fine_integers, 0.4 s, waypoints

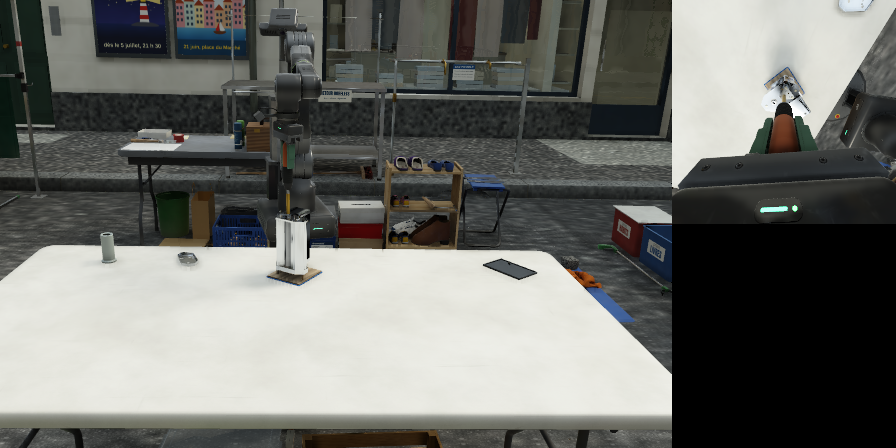R 502 -114 1125, 0 1 -100, -97 -24 0, 29. Base. Camera 2268 -432 1518, -92 25 -31, 25 97 2
50179,-11381,112460,-24689,19338,95,2939,0,0,0

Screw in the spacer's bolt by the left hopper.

50189,-11383,112404,-24696,19339,120,43,1,-6,-4
